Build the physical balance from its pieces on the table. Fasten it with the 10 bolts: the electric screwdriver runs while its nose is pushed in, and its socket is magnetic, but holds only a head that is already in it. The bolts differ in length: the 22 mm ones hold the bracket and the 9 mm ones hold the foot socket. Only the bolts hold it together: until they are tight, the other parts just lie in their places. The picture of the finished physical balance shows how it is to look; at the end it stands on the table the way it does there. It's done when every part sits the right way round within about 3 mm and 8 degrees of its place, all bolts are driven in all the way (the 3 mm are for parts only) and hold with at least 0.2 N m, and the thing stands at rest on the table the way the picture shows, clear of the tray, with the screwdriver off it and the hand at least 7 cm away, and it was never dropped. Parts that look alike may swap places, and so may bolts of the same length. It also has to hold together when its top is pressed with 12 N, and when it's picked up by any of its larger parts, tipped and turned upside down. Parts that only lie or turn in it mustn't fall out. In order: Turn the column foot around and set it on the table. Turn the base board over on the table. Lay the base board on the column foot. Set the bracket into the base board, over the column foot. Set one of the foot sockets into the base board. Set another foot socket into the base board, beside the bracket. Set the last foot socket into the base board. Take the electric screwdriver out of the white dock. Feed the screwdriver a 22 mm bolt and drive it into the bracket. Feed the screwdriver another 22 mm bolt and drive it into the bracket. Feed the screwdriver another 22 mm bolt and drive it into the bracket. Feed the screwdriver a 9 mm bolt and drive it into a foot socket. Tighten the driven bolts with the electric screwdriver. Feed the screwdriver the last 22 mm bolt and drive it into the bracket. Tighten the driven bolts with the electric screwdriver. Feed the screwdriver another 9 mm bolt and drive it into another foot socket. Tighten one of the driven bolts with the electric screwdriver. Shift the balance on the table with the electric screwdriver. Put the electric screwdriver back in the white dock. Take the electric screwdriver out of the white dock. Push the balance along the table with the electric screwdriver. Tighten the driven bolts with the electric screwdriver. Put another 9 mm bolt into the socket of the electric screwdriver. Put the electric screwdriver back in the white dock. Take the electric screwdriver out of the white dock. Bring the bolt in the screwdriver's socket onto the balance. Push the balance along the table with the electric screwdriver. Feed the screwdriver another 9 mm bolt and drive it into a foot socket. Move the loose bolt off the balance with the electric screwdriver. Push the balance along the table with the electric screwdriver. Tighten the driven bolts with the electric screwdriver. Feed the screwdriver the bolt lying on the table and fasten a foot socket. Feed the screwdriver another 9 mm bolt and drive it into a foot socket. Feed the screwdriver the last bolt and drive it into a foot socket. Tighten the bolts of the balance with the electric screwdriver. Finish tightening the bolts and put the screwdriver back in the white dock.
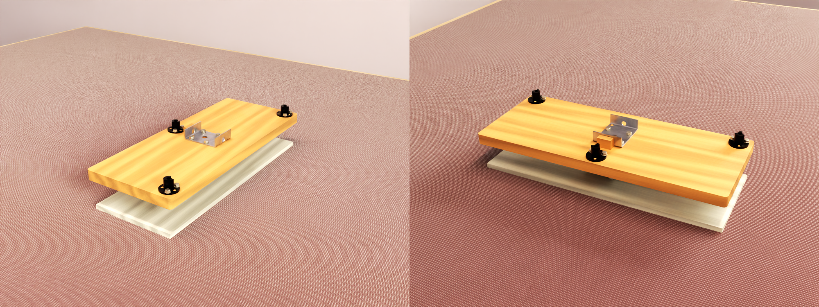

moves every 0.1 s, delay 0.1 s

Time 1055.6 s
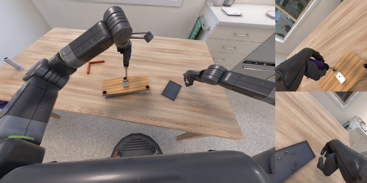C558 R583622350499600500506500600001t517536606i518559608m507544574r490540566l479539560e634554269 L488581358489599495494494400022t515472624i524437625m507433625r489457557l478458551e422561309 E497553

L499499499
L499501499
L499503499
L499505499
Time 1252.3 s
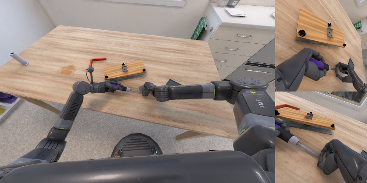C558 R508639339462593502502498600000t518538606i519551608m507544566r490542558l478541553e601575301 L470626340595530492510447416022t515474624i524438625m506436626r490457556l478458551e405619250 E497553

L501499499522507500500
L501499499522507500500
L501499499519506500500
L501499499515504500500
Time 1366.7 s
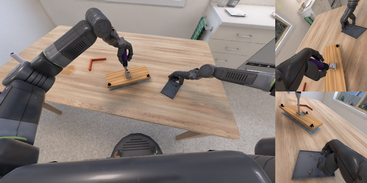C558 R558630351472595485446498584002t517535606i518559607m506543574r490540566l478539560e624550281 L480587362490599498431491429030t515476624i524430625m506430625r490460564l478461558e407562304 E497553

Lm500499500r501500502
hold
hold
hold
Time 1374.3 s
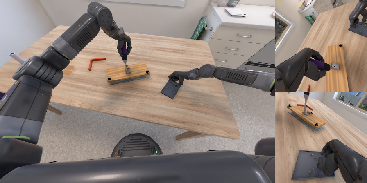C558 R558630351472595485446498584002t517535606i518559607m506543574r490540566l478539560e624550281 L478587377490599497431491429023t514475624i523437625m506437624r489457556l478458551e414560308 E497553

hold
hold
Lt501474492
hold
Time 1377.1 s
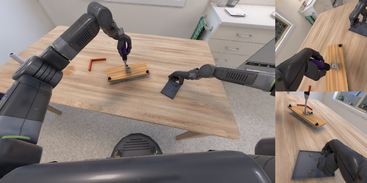C558 R558630351472595485446498584002t517535606i518559607m506543574r490540566l478539560e624550281 L478587377490599497430491429023t514474624i523437625m506436625r490457556l478458551e414560308 E497553

B504506494
B505506493
B506507493
B507508493
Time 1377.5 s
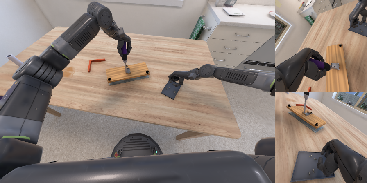C558 R559631344472595485448498585002t517535606i518559607m506543574r490540566l478539560e624551273 L479588371490599497429490430023t515475624i523437625m506437625r490457556l478458551e414561303 E497553

B507509491
B508509490
Lt501473491m500504498 B508510490
Lt500473491 B509510489
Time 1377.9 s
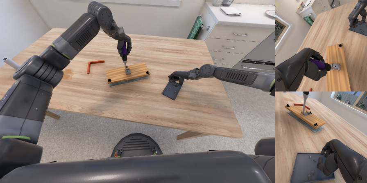C558 R563628349472595485446498584002t517535606i518559607m506543574r490540566l478539560e629549279 L482586374490599495431489429023t516475624i523437625m506438624r490457556l478458551e420558305 E497553

B510511488
Li499510497m500503499 B510512488
B510512488
Lm500502499 B510512488
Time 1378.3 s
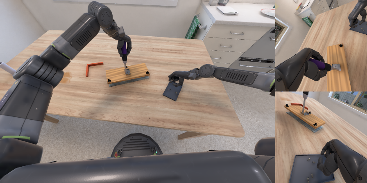C558 R557630349472595485448498585002t517535606i518559607m506543574r490540566l478539560e622550277 L478587375489599495429489430023t516476624i524438625m506439624r490457557l478458551e413559308 E497553

B511513487
B511513486
B511512486
B511513487
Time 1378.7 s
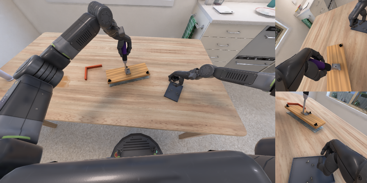C558 R559630348472595485447498585002t517535606i518559607m506543574r490540566l478539560e625551277 L480588374489599495430489430023t516476624i524438625m506438624r490457556l478458551e416560306 E497553

B511513487
Lt499472491 B511513487
B511512487
B510512487
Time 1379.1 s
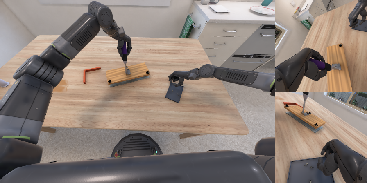C558 R557629348472595485447498585002t517535606i518559607m506543574r490540566l478539560e622550277 L478587375490599496429489430023t515476624i525438625m506438624r490457557l478458551e413559307 E497553

B510512487
Lm500501500 B510512488
B510511489
B509511489
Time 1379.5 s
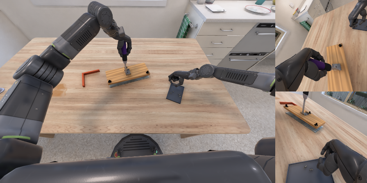C558 R560630347472595485447498585002t517535606i518559607m506543574r490540566l478539560e626550277 L480587373489599495430489430023t515476624i525438625m506438624r489457557l478458551e416559305 E497553

B508510489
B508509490
L499499499500500500500 B497497504
hold
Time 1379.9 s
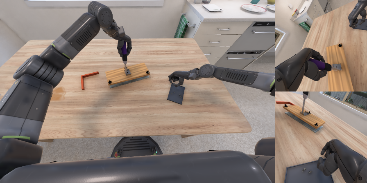C558 R557631344472595485447498585002t517535606i518559607m506543574r490540566l478539560e623551273 L478588370490599495430489430023t515476624i525438625m506439624r489457557l478458551e414561302 E497553

Lt500472490i497511496
Lt501474491i497513495m501504499
hold
Li498512496
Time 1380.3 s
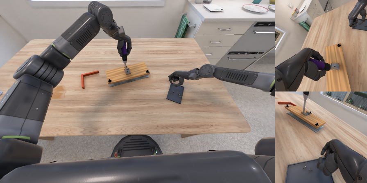C558 R555630351472595485446498584002t517535606i518559607m506543574r490540566l478539560e620550280 L475587376489599494430488429022t514474624i524436625m507437625r490457556l478458551e411559308 E497553

Lm500503499
Lt502474491
hold
hold
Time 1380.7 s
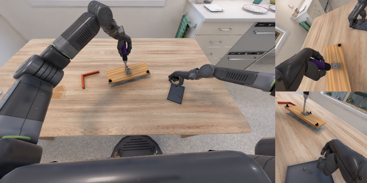C558 R559628348472595485446498584002t517535606i518559607m506543574r490540566l478539560e625549278 L479585373489599494431488429022t514474624i524436625m506437625r490457556l478458551e416558305 E497553

L499499499500500500500
Lt503474491
L499499499i497513496m500504499
hold
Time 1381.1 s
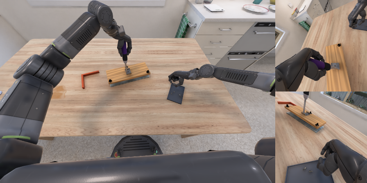C558 R559628348472595485446498584002t517535606i518559607m506543574r490540566l478539560e625549278 L479585373489599494431488429022t514474624i524436625m506437625r490457556l478458551e416557305 E497553

hold
hold
hold
hold
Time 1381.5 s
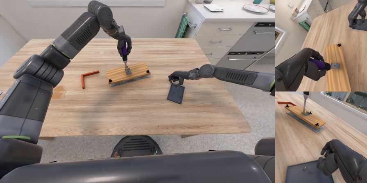C558 R559628348472595485446498584002t517535606i518559607m506543574r490540566l478539560e625549278 L479585373489599494431488429023t514474624i523436625m506437625r490457556l478458551e416558305 E497553

hold
hold
Lt504474491
hold
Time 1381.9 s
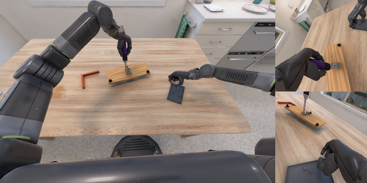C558 R559628348472595485446498584002t517535606i518559607m506543574r490540566l478539560e625549278 L479585373489599494431488429023t514474624i523436625m506436625r490457556l478458551e416558305 E497553

hold
hold
hold
hold
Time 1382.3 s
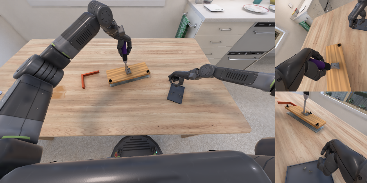C558 R559628348472595485446498584002t517535606i518559607m506543574r490540566l478539560e625549278 L479585373489599494431488429023t514474624i523435625m506436625r490457556l478458551e416558305 E497553

hold
hold
hold
Li498514495
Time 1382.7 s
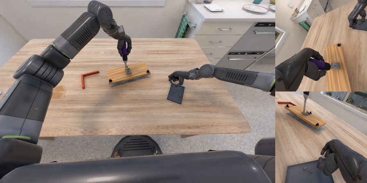C558 R559628348472595485446498584002t517535606i518559607m506543574r490540566l478539560e625549278 L479585373489599494431488429023t514474624i523435625m506436625r490457556l478458551e416558305 E497553

hold
hold
hold
hold
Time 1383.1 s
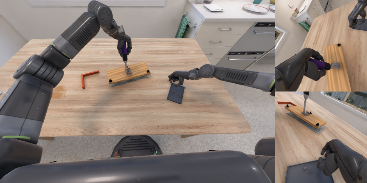C558 R559628348472595485446498584002t517535606i518559607m506543574r490540566l478539560e625549278 L479585373489599494431488429023t514474624i524435625m506436625r490457556l478458551e416558305 E497553

hold
hold
hold
Lm500505498
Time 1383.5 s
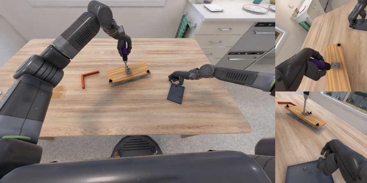C558 R559628348472595485446498584002t517535606i518559607m506543574r490540566l478539560e625549278 L479585373489599494431488429023t514474624i524435625m506436625r490457556l478458551e416558305 E497553

hold
hold
hold
Lt504475491
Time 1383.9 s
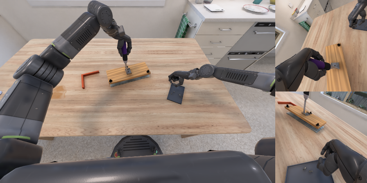C558 R559628348472595485446498584002t517535606i518559607m506543574r490540566l478539560e625549278 L479585373489599494431488429023t514474624i524435625m507436625r490457556l478458551e416558305 E497553

hold
hold
hold
hold
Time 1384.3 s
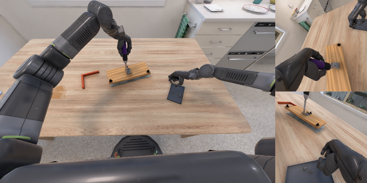C558 R559628348472595485446498584002t517535606i518559607m506543574r490540566l478539560e625549278 L479585373489599494431488429023t515473624i524435625m507436625r490457556l478458551e416558305 E497553

L499496499
L499491500
L499485500t504475492i498515495
L499478499
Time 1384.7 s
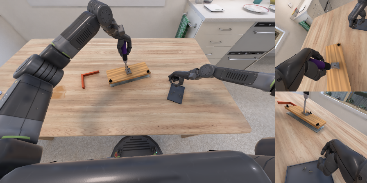C558 R559628348472595485446498584002t517535606i518559607m506543574r490540566l478539560e625549278 L479584373489599494431488429023t515473624i524435625m507436625r490457556l478458551e416557305 E497553

L499480498
L500484499
L500490499
hold
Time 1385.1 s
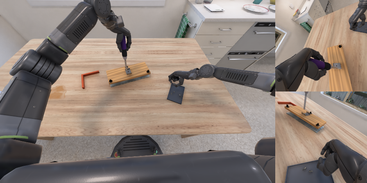C558 R559628348472595485446498584002t517535606i518559607m506543574r490540566l478539560e625549278 L479577373489599494431488429022t515473624i524435625m507436625r490457556l478458551e417554306 E497553

hold
hold
hold
hold
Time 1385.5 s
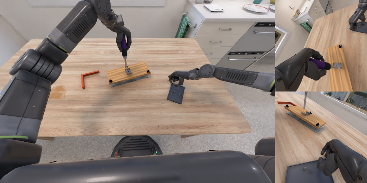C558 R559628348472595485446498584002t517535606i518559607m506543574r490540566l478539560e625549278 L479577373489599494431488429022t515473624i524435625m507436625r490457556l478458551e417553305 E497553

hold
hold
hold
hold
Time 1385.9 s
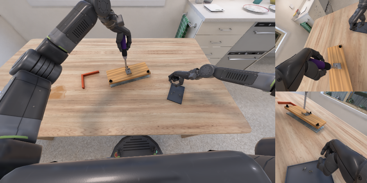C558 R559628348472595485446498584002t517535606i518559607m506543574r490540566l478539560e625549278 L479577373489599494431488429022t515473624i524435625m507436625r490457556l478458551e417553305 E497553

hold
B500500498
B501498487
B503496470
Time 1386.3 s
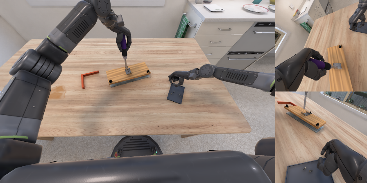C558 R559628348472595485446498584002t517535606i518559607m506543574r490540566l478539560e625549278 L479577373489599494431488429023t515473624i524435625m507436625r490457556l478458551e417553305 E497553

B505494453
B505493443
B505493440
B505493444
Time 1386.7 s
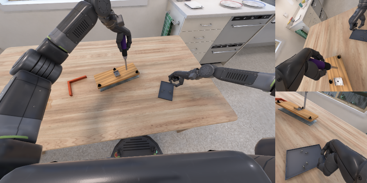C558 R564630346472595485449498586002t517535606i518559607m506543574r490540566l478539560e626550276 L485579373489599494428488431022t515473624i524435625m507436625r490457556l478458551e419555306 E497553

B504494456
B503496473
hold
hold
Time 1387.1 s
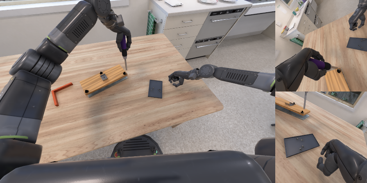C558 R559632347472595485447498585002t517535606i518559607m506543574r490540566l478539560e623552276 L479581373489599494430488430022t515473624i524435625m507436625r490457556l478458551e416557306 E497553

hold
hold
hold
hold
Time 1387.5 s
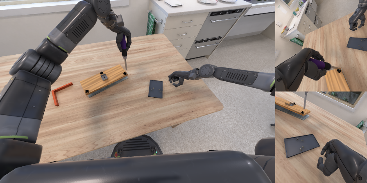C558 R559632347472595485447498585002t517535606i518559607m506543574r490540566l478539560e624552276 L479581373489599494430488430022t515473624i524435625m507436625r490457556l478458551e416557306 E497553

hold
hold
hold
hold
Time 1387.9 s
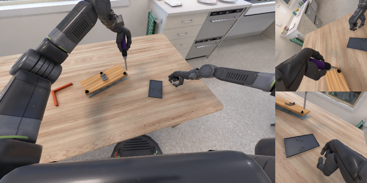C558 R558632347472595485447498585002t517535606i518559607m506543574r490540566l478539560e624552276 L479581373489599494430488430022t515473624i524435625m507436625r490457556l478458551e416557306 E497553

hold
hold
hold
L497498498500498500500
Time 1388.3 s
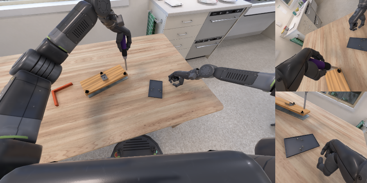C558 R559632347472595485447498585002t517535606i518559607m506543574r490540566l478539560e624552276 L479581373489599494430488430022t515473624i524435625m507436625r490457556l478458551e416557306 E497553

L494498496500495500500
L488499493501489500500
L481499490501483501500
L476500488501478501500i497516495
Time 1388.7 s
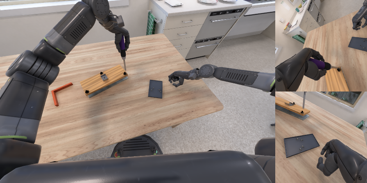C558 R558632347472595485447498585002t517535606i518559607m506543574r490540566l478539560e624552276 L476581371490599494438489423022t515473624i524435625m507436625r490457556l478458551e414558305 E497553

L474499487502476501500m500506498
L473500486502475501500
L473501486501474502500
L474502485501474502500
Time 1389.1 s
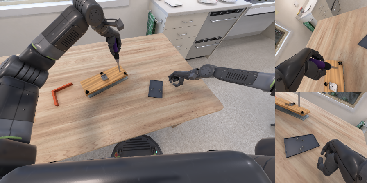C558 R559632347472595485447498585002t517535606i518559607m506543574r490540566l478539560e624552276 L464582366490599493472490405023t515473624i524435625m507436625r490457556l478458551e403559300 E497553

L475501485501475501500
L476501484501475501500
L476501484501474501500e490498494
L476501484501474502500
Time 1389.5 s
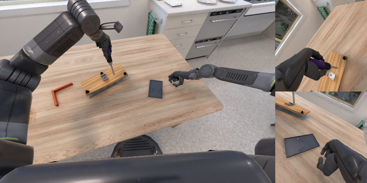C558 R559632347472595485447498585002t517535606i518559607m506543574r490540566l478539560e624552276 L455583360492599491507492401023t515473624i524435625m507436625r490457556l478458551e398560297 E497553

L474500484502473502500e491495495
L475501484501474502500e490489494
L476500484501474501500e490482494
L480499487501478501500e492480495
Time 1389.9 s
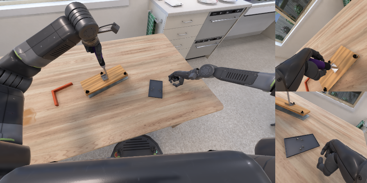C558 R559632347472595485447498585002t517535606i518559607m506543574r490540566l478539560e624552276 L446584354493599491539495408023t515473624i524435625m507436625r490457556l478458551e395558295 E497553

L485500490501484501500e494483497
L492499494500491501500
hold
hold
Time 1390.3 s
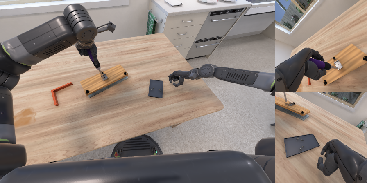C558 R562630347472595485447498585002t517535606i518559607m506543574r490540566l478539560e627551276 L444583351493599491557496418023t515473624i524435625m507436625r490457556l478458551e395550293 E497553

L499498499
hold
hold
hold
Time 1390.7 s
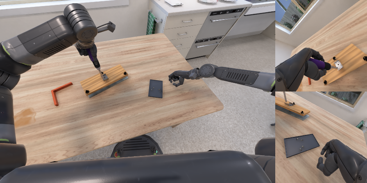C558 R562630347472595485447498585002t517535606i518559607m506543574r490540566l478539560e627551276 L444583351493599491556496418023t515473624i524435625m507436625r490457556l478458551e395549293 E497553

hold
hold
hold
hold
